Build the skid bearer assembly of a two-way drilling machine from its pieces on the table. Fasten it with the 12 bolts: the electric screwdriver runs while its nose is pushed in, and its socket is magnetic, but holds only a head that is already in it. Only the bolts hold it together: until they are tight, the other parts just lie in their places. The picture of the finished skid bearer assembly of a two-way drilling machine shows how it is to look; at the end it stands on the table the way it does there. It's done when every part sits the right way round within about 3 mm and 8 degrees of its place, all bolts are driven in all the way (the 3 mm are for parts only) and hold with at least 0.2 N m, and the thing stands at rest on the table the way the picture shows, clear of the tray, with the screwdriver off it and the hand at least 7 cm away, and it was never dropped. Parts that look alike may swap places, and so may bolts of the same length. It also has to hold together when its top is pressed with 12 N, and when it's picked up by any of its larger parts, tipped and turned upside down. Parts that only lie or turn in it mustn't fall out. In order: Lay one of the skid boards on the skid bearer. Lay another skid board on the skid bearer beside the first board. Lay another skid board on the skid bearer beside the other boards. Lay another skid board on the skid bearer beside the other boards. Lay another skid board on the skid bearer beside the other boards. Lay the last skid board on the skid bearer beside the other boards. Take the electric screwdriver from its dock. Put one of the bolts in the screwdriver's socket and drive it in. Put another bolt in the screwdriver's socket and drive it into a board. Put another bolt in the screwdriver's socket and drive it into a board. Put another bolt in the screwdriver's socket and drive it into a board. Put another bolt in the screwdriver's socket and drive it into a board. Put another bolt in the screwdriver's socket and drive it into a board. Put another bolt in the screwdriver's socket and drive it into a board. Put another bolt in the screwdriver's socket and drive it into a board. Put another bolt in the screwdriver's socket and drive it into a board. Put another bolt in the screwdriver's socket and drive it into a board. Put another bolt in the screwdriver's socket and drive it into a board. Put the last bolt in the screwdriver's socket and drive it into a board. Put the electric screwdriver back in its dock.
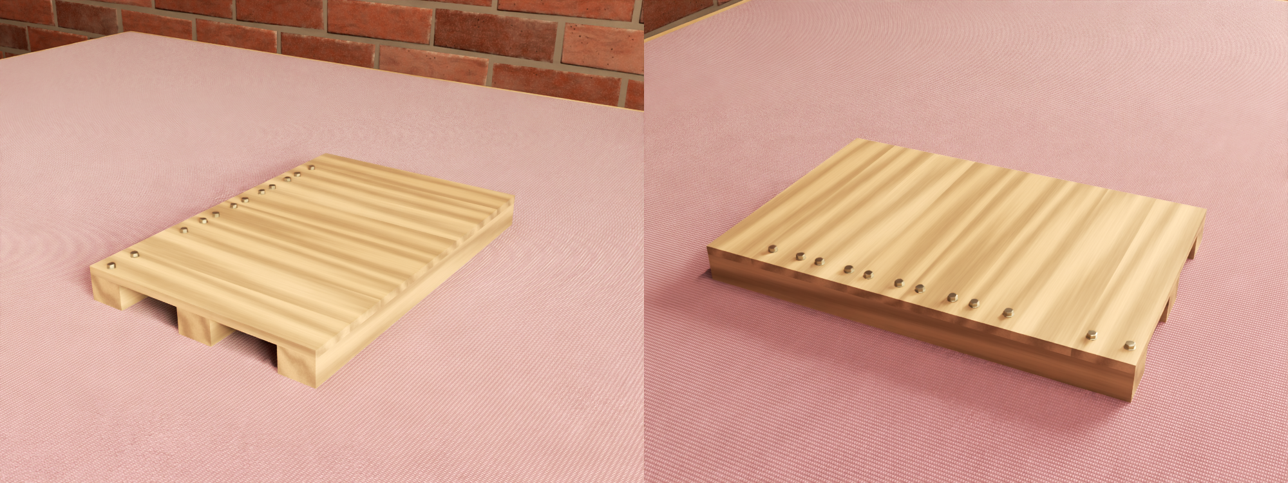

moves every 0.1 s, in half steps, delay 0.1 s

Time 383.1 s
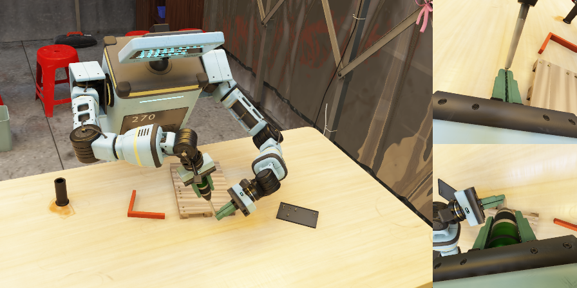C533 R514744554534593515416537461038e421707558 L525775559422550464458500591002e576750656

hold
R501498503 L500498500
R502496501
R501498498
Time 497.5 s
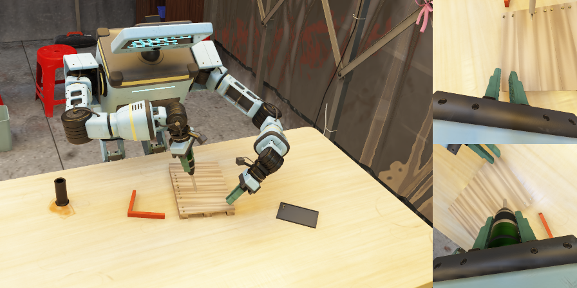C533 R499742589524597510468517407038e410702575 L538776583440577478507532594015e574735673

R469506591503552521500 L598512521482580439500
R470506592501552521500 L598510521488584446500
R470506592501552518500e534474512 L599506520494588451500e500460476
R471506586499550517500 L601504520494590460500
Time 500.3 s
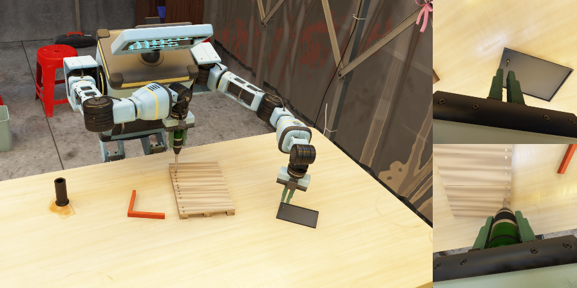C533 R486749628500600500410500457038e425693581 L590779593488599502596512476009e575721666

R493502510
R497502505
R499502502
R500504500
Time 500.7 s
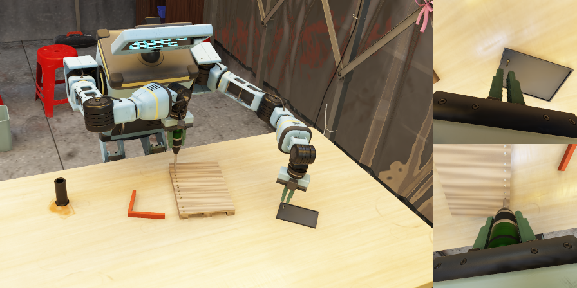C533 R485750630500600500410500457038e425693581 L590779593488599502596512476009e575721666

R501504498
R501504498
R498504499
hold
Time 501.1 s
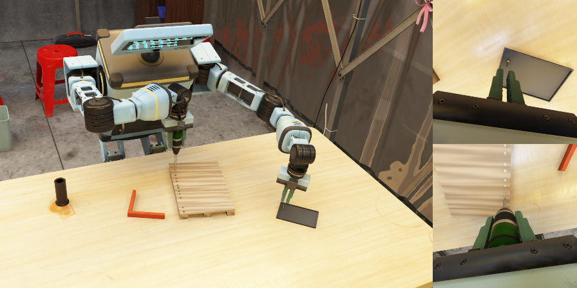C533 R485750629500600500410500457038e425694581 L590779593488599502596512476009e575721666

hold
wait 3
R501502498
R500500496
hold
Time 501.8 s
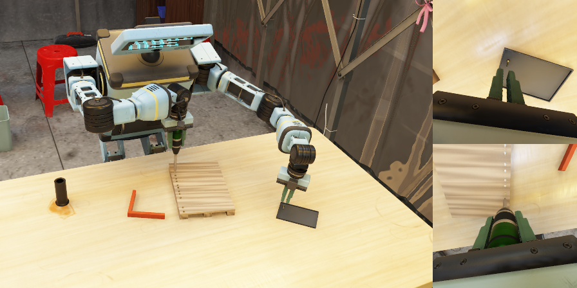C533 R485750629500600501410501457038e425694580 L590779593488599502596512476009e575721666

hold
hold
R500496500
R500498500
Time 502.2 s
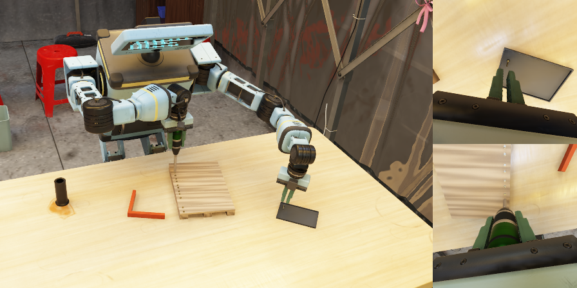C533 R485750629500600500410501457038e424694580 L590779593488599502596512476009e575721666

R501500503
hold
hold
hold
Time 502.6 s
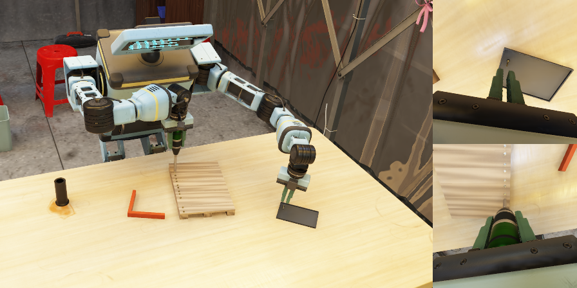C533 R485751629500600500410500457038e425694580 L590779593488599502596512476009e575721666

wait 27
R500500500 L500504500
R499502502 L500510500e497496496
R499504502 L500522500
R500506500 L500532500
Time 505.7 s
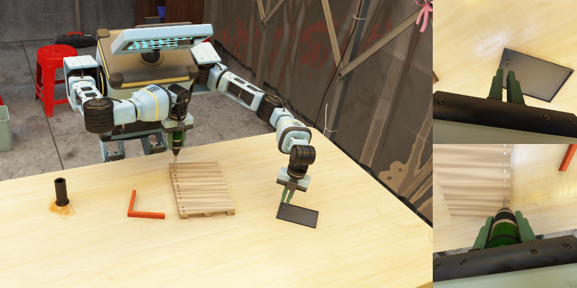C533 R485751629500600500410500457038e425694581 L590780593488599502596512476009e575720665

R500506500 L500538500
R500504500 L500530500
R500506500 L500520500
R500508500 L500512500
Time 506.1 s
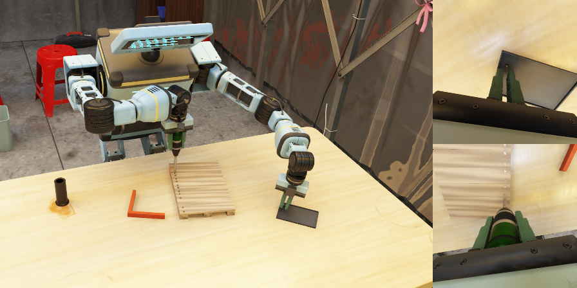C533 R485752629500600500410500457038e425695580 L590787593488599503596512476009e574724665

R500510500 L498508499
hold
L500502500
L500502500500500500503
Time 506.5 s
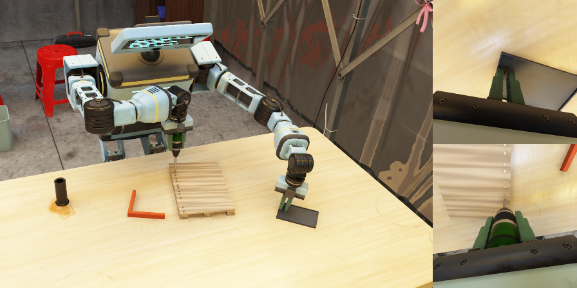C533 R485753629500600500410500457038e425695580 L590788593488599502596512476009e573724664

L500502500500500500503
R500508500 L497502501502500501496
hold
R500506500 L500502500
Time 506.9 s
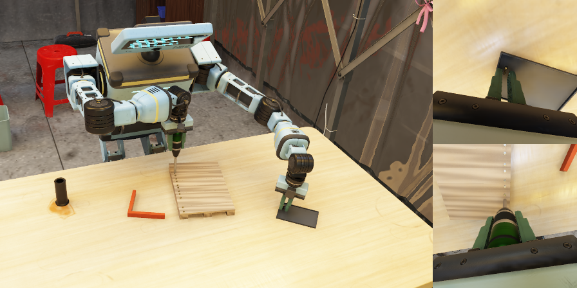C533 R485753629500600500410500457038e425695580 L590788593488599503596512476010e573724664

hold
hold
hold
hold
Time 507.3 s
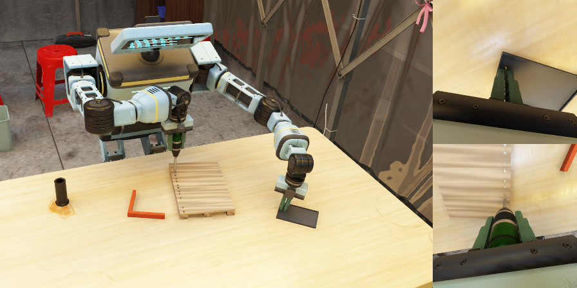C533 R485753629500600500410500457038e425695580 L590788593488599503596513476004e573724664

L504502500
R500506500 L503500499498500499500
R500508500 L503502499498500495500
L500504500497500488500
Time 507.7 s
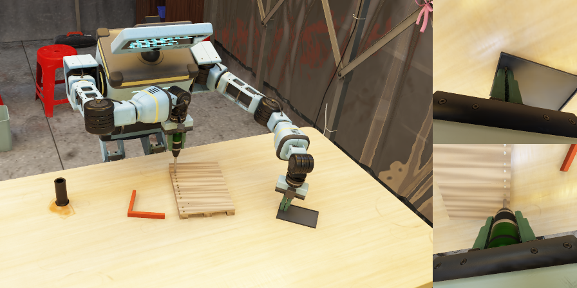C533 R485753629500600500410500457038e425695580 L590788593488599502596512476004e574724665

L500504500496500485500
L500506500496502485500
L500504500498502490500
R500508500 L500504500
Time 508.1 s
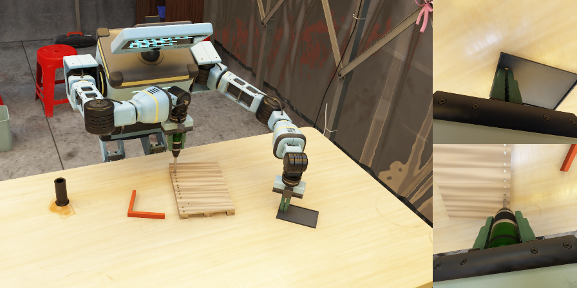C533 R485753629500600500410500457038e425695580 L590789593498600500597502475004e575724668

hold
hold
L500504500500500500495
hold
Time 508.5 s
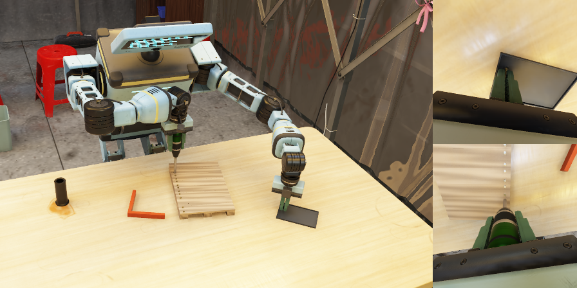C533 R485753629500600500410500457038e425695580 L590789593500600500597500475004e576724668

hold
hold
R501508498
hold
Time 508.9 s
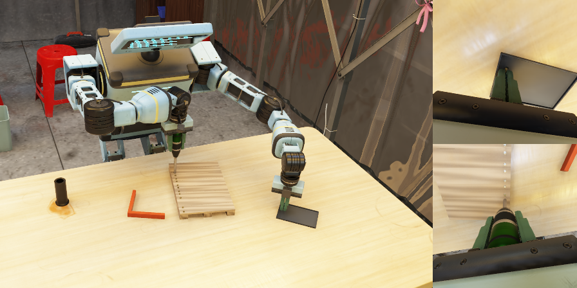C533 R485754629500600500410500457038e425696580 L590789593500600500597500475002e576724668

hold
R500506500
hold
hold
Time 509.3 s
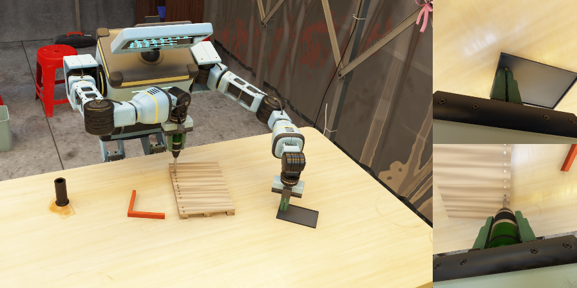C533 R485754629500600500410500457038e425696580 L590789593500600500597500475002e576724668

hold
L500502500
L500494500
R500508500 L498486499500496500500
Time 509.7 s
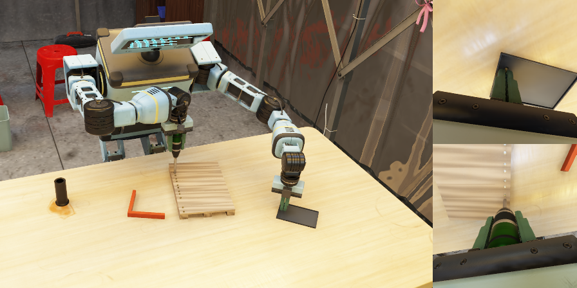C533 R485754629500600500410500457038e425696580 L590789593500600500597500475002e576724668

L486476496499486502500
R500506500 L469474495499472502500
L450476490502452501500e502490496
L432480486501434503500
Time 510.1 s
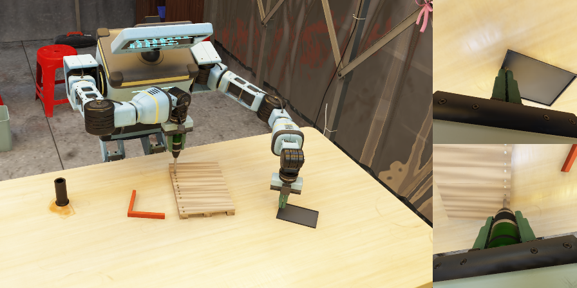C533 R485754629500600500410500457038e425696580 L586784592500600499600500491002e577722669

L416486481499422511500
L407492481498414519500
L399498480498412532500
L397496479498416543500e497524507
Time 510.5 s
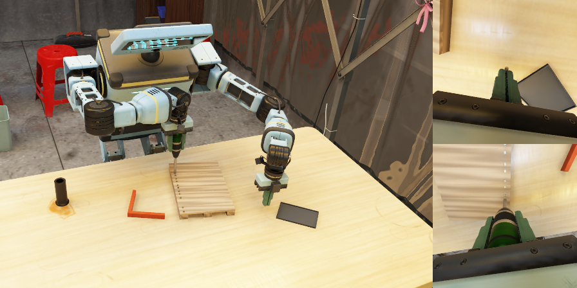C533 R485754629500600500410500457038e425696580 L567781588491599496587510548002e575726667

L399494480501420551500
L403492477502422556500
L404490475509426561500
L405488476515430567500
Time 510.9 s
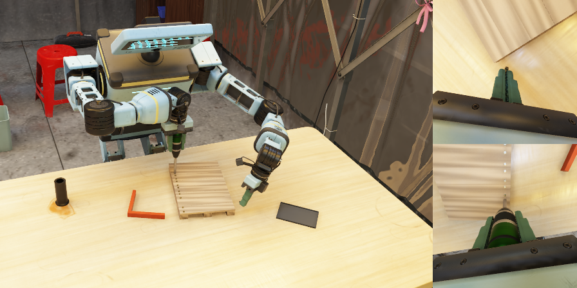C533 R485754629500600500410500457038e425696580 L545779584459590483536533587002e574733670

L404486475521434569500e487544514
L407486477525440569500
L419488480526450563500
L434490485524462553500
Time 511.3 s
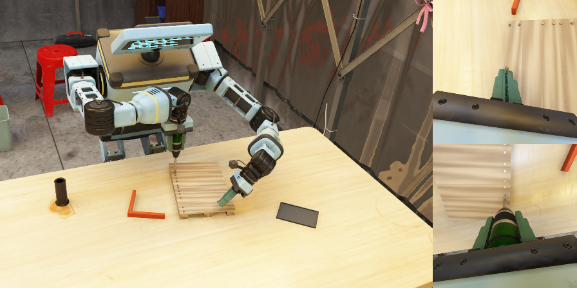C533 R485754629500600500410500457038e425696580 L524776579430565470477519595002e570743672

L456492491518474537500
L472496494511484523500
hold
hold
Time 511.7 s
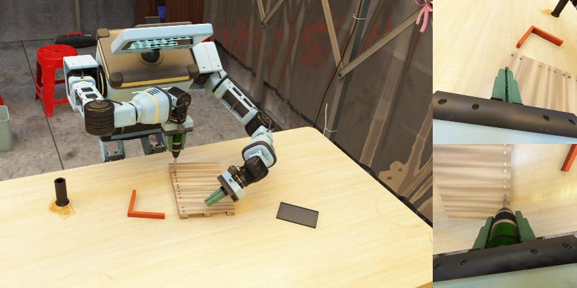C533 R485754629500600500410500457038e425696580 L516775577422551464458501591002e568747673

hold
L500500500500500500500
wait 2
R500504500
R500502500
R496498498502500496500
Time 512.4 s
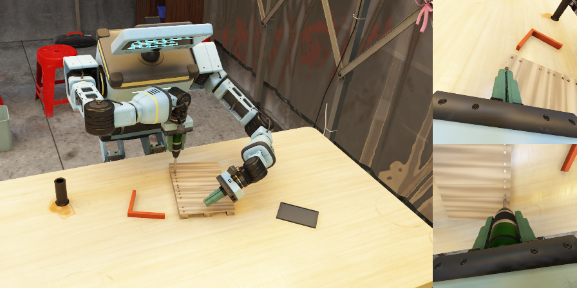C533 R485754629500600500410500457038e425696580 L515775577422551463458500591002e568747673

R489498495505500489500
R480500491508500482500
R475500488512500475500e422518473
R472502485514500474500 Le500498500
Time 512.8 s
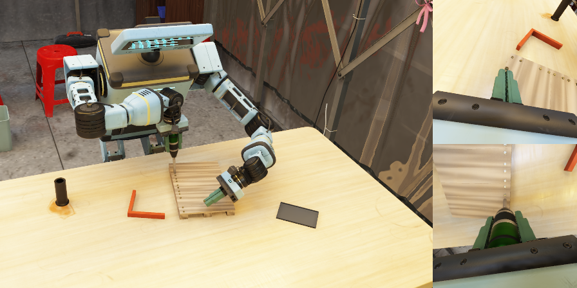C533 R482753628511599505410512457038e418698578 L516775576422551463458500591002e568747673

R472504485515500472500
R473504487512500475500 L501498498
R479498493508500482500
R488494497505500489500
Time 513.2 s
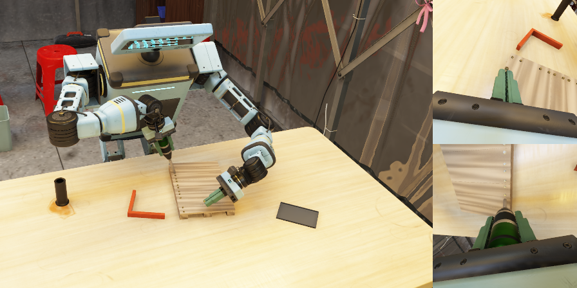C533 R476755625531594514415534460038e398704573 L515775576422551463458500591002e568747673

R496490498
hold
R501496498501500498500
hold
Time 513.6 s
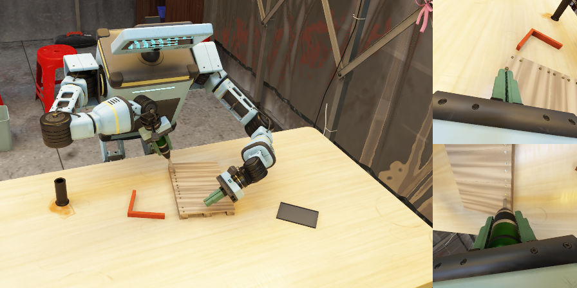C533 R475754625534593516416538460038e392706573 L516775576422551463458500591002e568747673

hold
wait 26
R500496500
R499490497
R502484490
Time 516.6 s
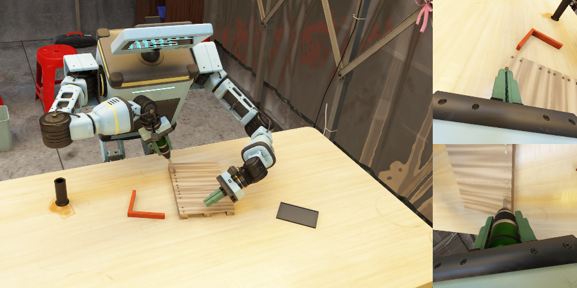C533 R475753625534593516416538460038e392706573 L516775576422551463458500591002e568747673

R511478476
R520474461
R531474444
R539476430
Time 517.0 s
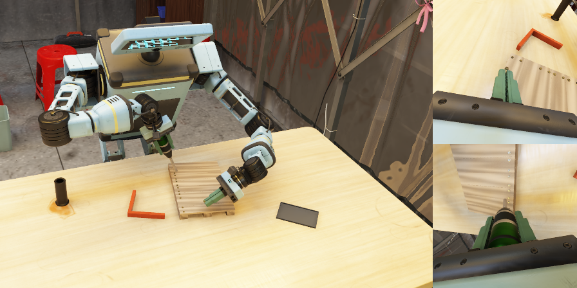C533 R478749618534593516416538460038e392703573 L516775576422551463458500591002e568747673

R545478422
R545480417
R543484416e522492501
R543484416
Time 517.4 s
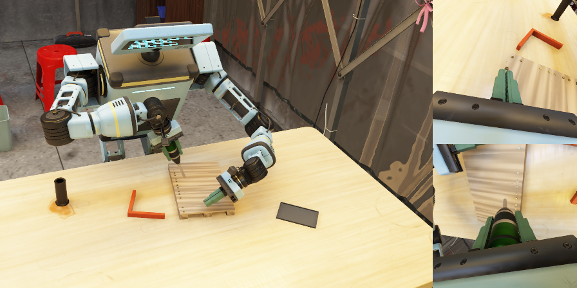C533 R487745603534593516416538460038e394703573 L516775576422551463458500591002e568747673

R545480417498502499500
R544480419
R543482421
R537490429e541492506
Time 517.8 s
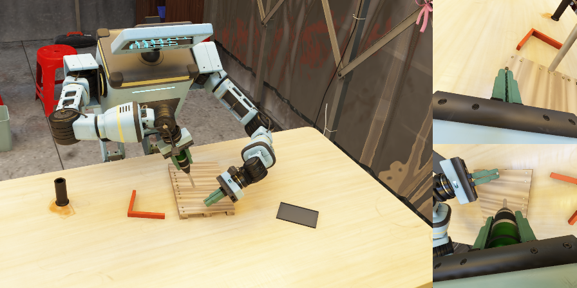C533 R498741582534593516416538461038e404702574 L516775576422551463458500591002e568747673

R530498445
R522502462
R514506480
R506504492
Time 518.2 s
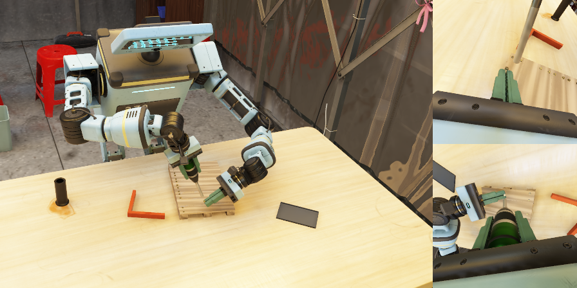C533 R503741572534593516416538461038e409702575 L516775576422551463458500591002e568747673

R501502498
hold
hold
L502498501
hold
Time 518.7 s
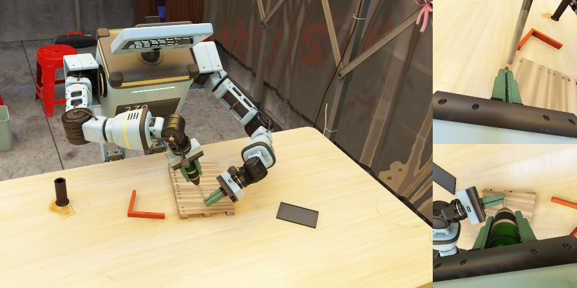C533 R504742571534593516416538461038e410702575 L516775576422551463458500591002e568747673

hold
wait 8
R502502501
R502506501
R502506501
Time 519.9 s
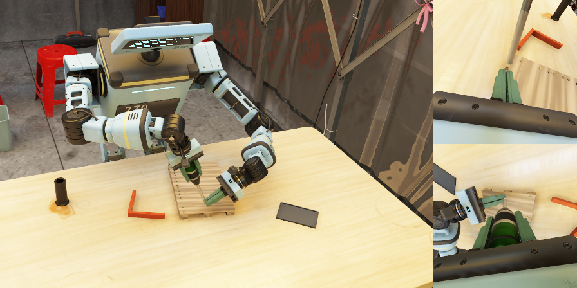C533 R504742571534593516416538461038e410703575 L516775576422551463458500591002e568747673

R502504501
R502504501
R502504501
hold
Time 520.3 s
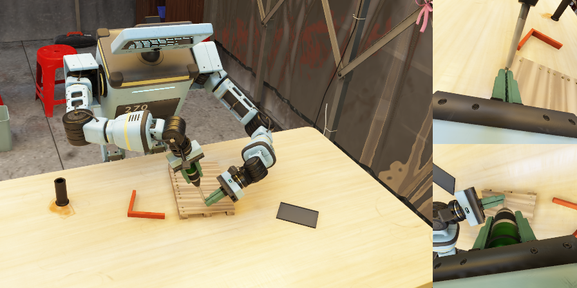C533 R505744571534593516416538461038e410703575 L516775576422551463458500591002e568747673

R499500502
R501498503
R503498499
hold
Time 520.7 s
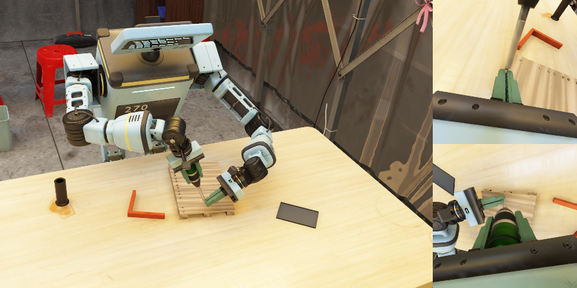C533 R505744572534593516416538461038e411703575 L516775577422551464458500591002e568747673

R500500496
R496500498
R497500501496492498500
R499500502484458492500
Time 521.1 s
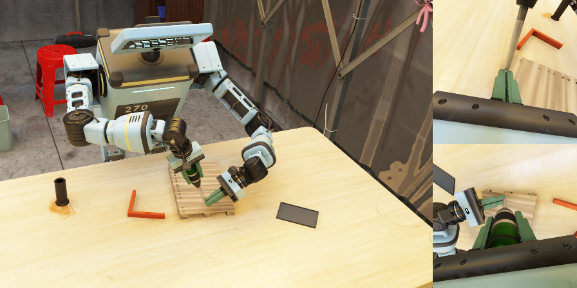C533 R505744571534593516417538460038e410704575 L516775576422551463458500591002e568747673

R504500502470422488500e504500500
R504502502465408486500 Le502500501
R502500501466406484500
R502498501466406484500
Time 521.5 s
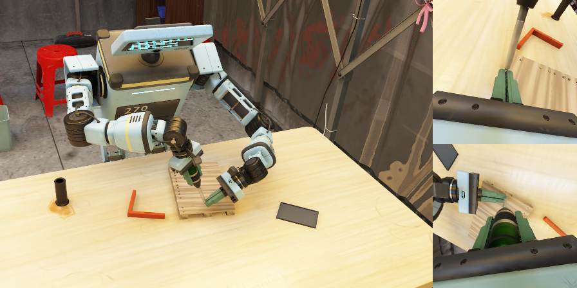C533 R505744571534593516456530416038e411704575 L516775576422551463457500590002e568747673

R501504503469414486500
R502498501480450491500
R499498502493484497500
hold
